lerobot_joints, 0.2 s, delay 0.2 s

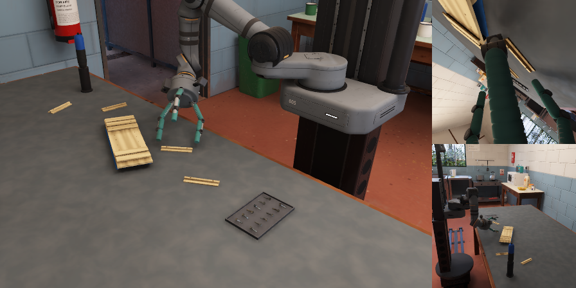R joints 45 36 58 119 36 76 -109, 422 -242 53, 68 58 -45, -34 -29 -89, 120. Torso joints 675. Base. Camera 1077 589 612, -61 -62 -49, -72 70 1
{"j1.pos": 44.6, "j2.pos": 36.0, "j3.pos": 57.7, "j4.pos": 119.3, "j5.pos": 35.7, "j6.pos": 76.5, "j7.pos": -108.8, "grip.pos": 93, "t1.pos": 675.4, "forward.pos": 0.0, "left.pos": 0.0, "turn_left.pos": 0.0}

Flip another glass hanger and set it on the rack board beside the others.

{"j1.pos": 44.7, "j2.pos": 36.2, "j3.pos": 60.8, "j4.pos": 118.2, "j5.pos": 36.3, "j6.pos": 77.4, "j7.pos": -111.0, "grip.pos": 93, "t1.pos": 675.4, "forward.pos": 0.0, "left.pos": 0.0, "turn_left.pos": 0.0}
